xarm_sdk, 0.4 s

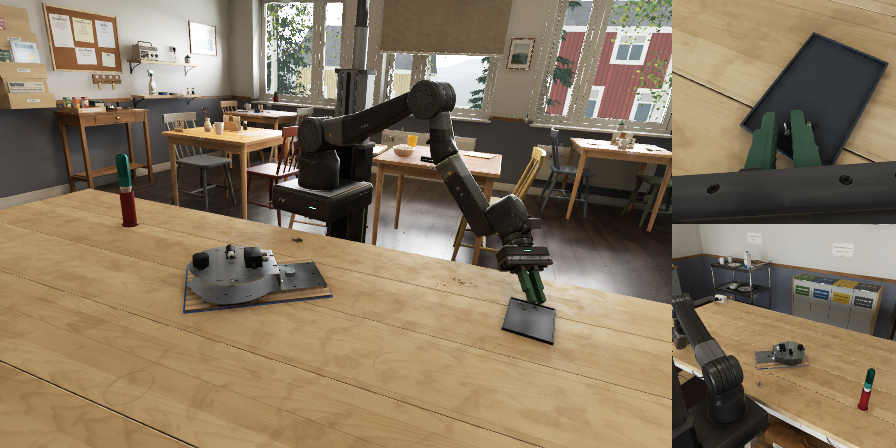R 288 771 788, 58 50 -64, 66 -75 1, 12. Base. Camera 1214 813 1227, -80 -50 -34, -55 84 5
arm.set_servo_cartesian([287.9, 770.9, 788.3, 179.3, -50.3, 41.9])
arm.set_gripper_position(93)
base.move(0.0, 0.0, 0.0)

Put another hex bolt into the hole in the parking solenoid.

arm.set_servo_cartesian([288.3, 767.9, 780.0, 179.3, -50.3, 41.8])
base.move(0.0, -0.2, 0.0)
